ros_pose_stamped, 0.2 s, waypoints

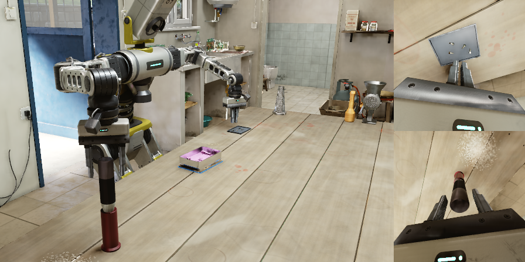R 398 -653 204, 0 -1 -100, -78 -62 1, 60. L 276 459 49, 1 0 -100, -59 -81 -1, 7. Base. Camera 967 -1302 553, -44 85 -29, 89 46 1
right_pose: {position: {x: 0.3980, y: -0.6532, z: 0.2037}, orientation: {x: 0.901, y: -0.434, z: 0.000, w: 0.004}}
right_gripper: {position: 0.0595}
left_pose: {position: {x: 0.2762, y: 0.4589, z: 0.0488}, orientation: {x: -0.951, y: 0.309, z: -0.003, w: 0.003}}
left_gripper: {position: 0.0074}
base: {forward: 0.0000, left: 0.0000, turn_left: 0.000}

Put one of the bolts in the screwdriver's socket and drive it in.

right_pose: {position: {x: 0.3980, y: -0.6532, z: 0.1817}, orientation: {x: 0.901, y: -0.434, z: 0.001, w: 0.003}}
left_pose: {position: {x: 0.2833, y: 0.4589, z: 0.0437}, orientation: {x: -0.904, y: 0.427, z: -0.003, w: 0.003}}
left_gripper: {position: 0.0087}
